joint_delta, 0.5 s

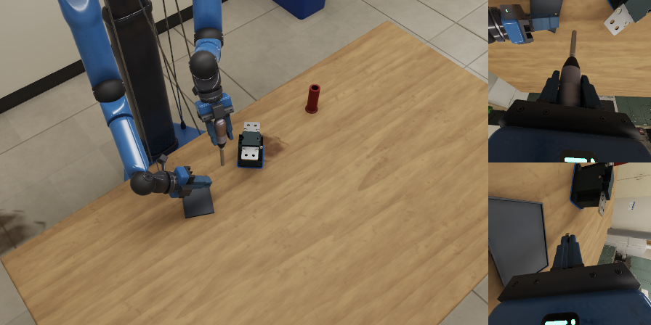R joints 16 9 70 59 -85 -15, 508 -140 75, 22 82 -53, 6 53 85, 3. L joints -38 19 106 -11 -99 18, 525 -79 271, 45 -12 -88, 27 96 1, 39. Torso joints 742. Base. Camera 1242 -577 1359, -45 37 -81, 64 77 -1

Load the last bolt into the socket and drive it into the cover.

R511500436617521793497 L500500502500499500462 B500500500
